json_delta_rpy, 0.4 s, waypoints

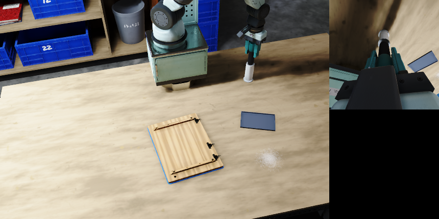R 98 338 166, 0 0 -100, 82 57 0, 35. Camera 1352 -247 1173, -70 9 -71, 18 98 -6

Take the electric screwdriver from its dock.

{"arm": {"position": {"x": 0.1, "y": -0.1, "z": 13.3}, "grip": 0.27}}
